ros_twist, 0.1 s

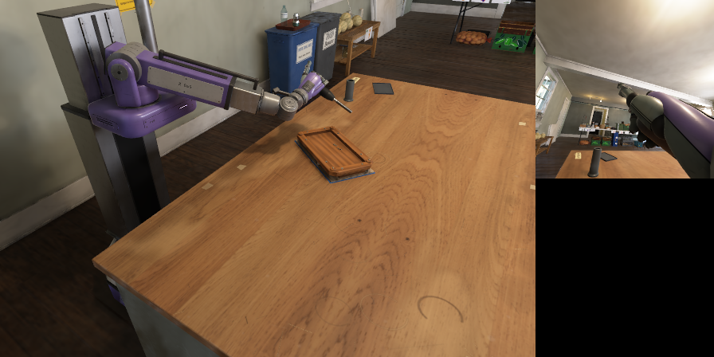R 500 499 202, -23 91 -35, 41 41 81, 0, tips 65 95 80, 22 36 73, 5 35 75, -11 34 76, -28 44 78. Base. Camera 1122 -732 698, -47 67 -58, 83 56 -2

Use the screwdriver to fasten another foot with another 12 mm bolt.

twist: {linear: {x: 0.000, y: 0.000, z: 0.000}, angular: {x: 0.00, y: 0.00, z: 0.00}}
gripper: {position: 0.000}
thumb: {thumb_x: 0.000, thumb_y: 0.000, thumb_z: 0.000}
index: {index_x: 0.000, index_y: 0.000, index_z: 0.000}
middle: {middle_x: 0.000, middle_y: 0.000, middle_z: 0.000}
ring: {ring_x: 0.000, ring_y: 0.000, ring_z: 0.000}
little: {little_x: 0.000, little_y: 0.000, little_z: 0.000}
cmd_vel: {linear: {x: 0.000, y: -0.258}, angular: {z: 0.00}}
